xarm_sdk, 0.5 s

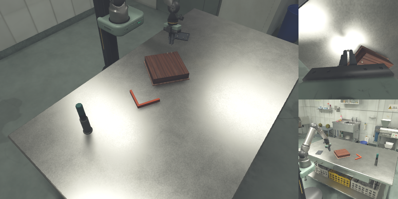R 549 -12 72, 15 -19 -97, 99 -1 15, 6. Base. Camera 1252 -1091 933, -42 51 -75, 77 64 0
arm.set_servo_cartesian([548.6, -11.9, 72.0, 171.1, 10.4, 87.6])
arm.set_gripper_position(49)
base.move(0.0, 0.0, 0.0)

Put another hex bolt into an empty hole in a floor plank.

arm.set_servo_cartesian([565.0, -113.3, 93.2, 179.0, -12.5, 80.1])
arm.set_gripper_position(50)
